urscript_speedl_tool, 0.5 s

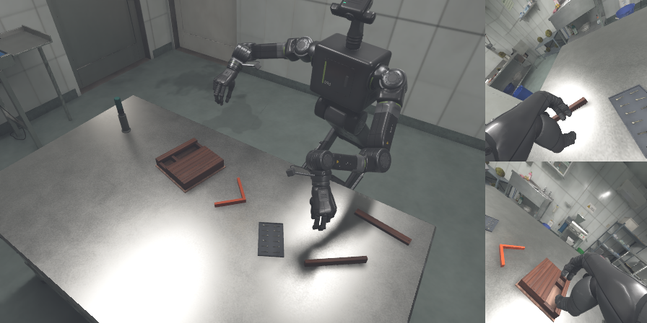R -79 784 1242, -18 95 -26, -54 -31 -78, 36, tips 15 21 124, 24 73 126, 6 72 125, -10 40 66, -21 39 60. L 260 933 699, 0 100 0, -12 0 99, 28, tips 15 -25 124, 24 -68 126, 6 -68 125, -10 -40 66, -21 -39 60. Base. Camera 1059, 0 68 73, 100 -1 0

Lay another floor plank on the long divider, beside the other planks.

speedl(in_tool([0.000, 0.000, 0.000, 0.00, 0.00, 0.00]), a=5) # right
rq_move(158) # right
set_thumb([0.000, 0.000, 0.000]) # right
set_index([0.000, 0.000, 0.000]) # right
set_middle([0.000, 0.000, 0.000]) # right
set_ring([0.000, 0.000, 0.000]) # right
set_little([0.000, 0.000, 0.000]) # right
speedl(in_tool([0.000, 0.000, 0.000, 0.00, 0.00, 0.00]), a=5) # left
rq_move(183) # left
set_thumb([0.000, 0.000, 0.000]) # left
set_index([0.000, 0.000, 0.000]) # left
set_middle([0.000, 0.000, 0.000]) # left
set_ring([0.000, 0.000, 0.000]) # left
set_little([0.000, 0.000, 0.000]) # left
set_base([-0.024, 0.188, -0.043])
